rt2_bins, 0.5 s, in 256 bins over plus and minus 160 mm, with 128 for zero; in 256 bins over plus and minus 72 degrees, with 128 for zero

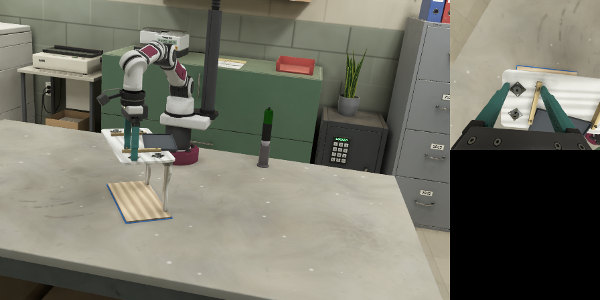R 543 11 204, 0 0 -100, -82 -58 1, 66. Camera 1778 473 669, -94 -15 -32, -19 98 9

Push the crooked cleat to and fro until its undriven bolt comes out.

0 128 128 128 128 128 128 80
